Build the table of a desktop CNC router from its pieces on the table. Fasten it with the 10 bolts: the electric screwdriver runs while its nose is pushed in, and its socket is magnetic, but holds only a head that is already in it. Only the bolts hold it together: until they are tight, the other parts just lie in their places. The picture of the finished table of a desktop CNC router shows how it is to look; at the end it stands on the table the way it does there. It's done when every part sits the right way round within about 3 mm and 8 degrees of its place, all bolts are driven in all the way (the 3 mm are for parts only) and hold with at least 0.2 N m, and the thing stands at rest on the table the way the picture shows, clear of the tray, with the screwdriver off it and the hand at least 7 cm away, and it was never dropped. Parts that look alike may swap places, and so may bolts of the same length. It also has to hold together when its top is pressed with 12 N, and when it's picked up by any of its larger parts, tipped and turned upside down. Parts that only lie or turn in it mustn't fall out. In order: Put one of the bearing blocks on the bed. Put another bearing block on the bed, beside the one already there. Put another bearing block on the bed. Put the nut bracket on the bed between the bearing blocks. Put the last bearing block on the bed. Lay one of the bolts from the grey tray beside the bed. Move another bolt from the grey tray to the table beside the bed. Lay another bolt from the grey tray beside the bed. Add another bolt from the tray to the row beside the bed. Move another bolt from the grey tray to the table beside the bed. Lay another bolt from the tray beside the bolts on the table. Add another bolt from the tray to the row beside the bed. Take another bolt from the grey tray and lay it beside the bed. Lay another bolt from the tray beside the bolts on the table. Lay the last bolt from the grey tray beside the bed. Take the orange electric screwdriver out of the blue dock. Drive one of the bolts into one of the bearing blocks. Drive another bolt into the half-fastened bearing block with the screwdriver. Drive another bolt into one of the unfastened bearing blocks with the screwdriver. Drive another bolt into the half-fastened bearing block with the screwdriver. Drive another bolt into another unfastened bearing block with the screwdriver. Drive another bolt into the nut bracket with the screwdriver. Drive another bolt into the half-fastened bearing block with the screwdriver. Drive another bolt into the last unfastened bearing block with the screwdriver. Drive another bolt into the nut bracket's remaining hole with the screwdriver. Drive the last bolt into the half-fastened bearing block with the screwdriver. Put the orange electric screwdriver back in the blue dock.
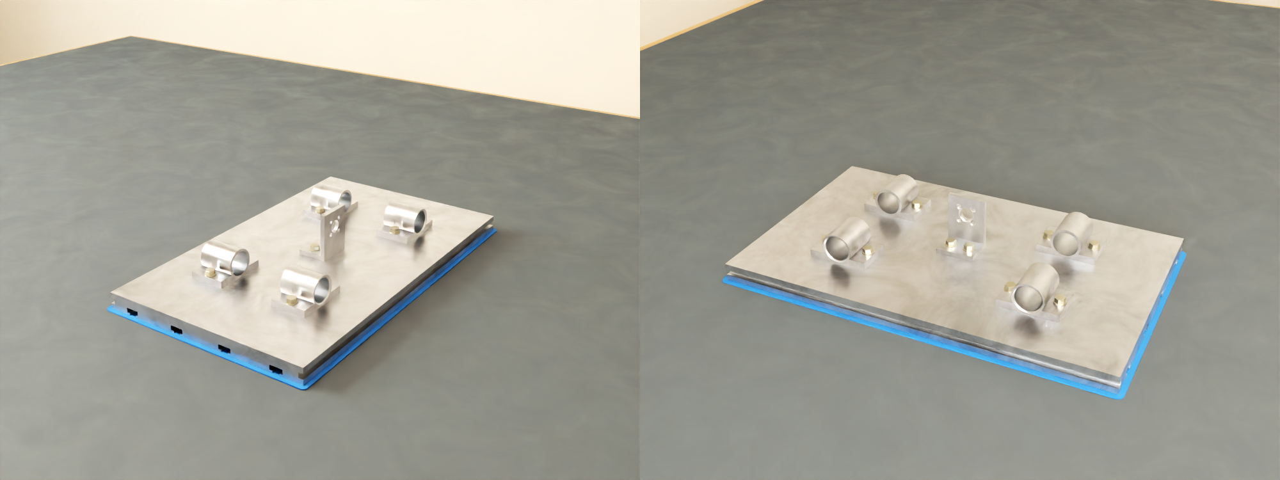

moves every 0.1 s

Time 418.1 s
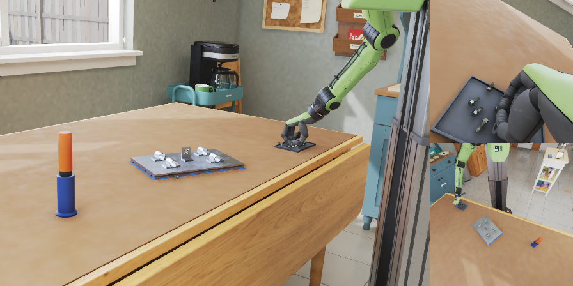C514 R578618704491599490420498560000t518538606i519553608m506543574r490540566e634511668

Rt500502498i500497498m500500497r500500497
hold
Rt500503499m500500497r500500497
R499498500m500500497r500500497
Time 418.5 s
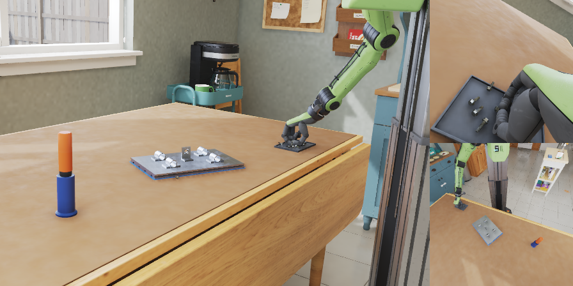C514 R578618704491599490420498560000t517538605i519552607m506543571r490540563e634511668

R499495500t501503499i501496498m500500497
R500491500499500499500m500500497r500500497
R500490500t501503499m500500497r500501497
R500494499499499500500m500500497
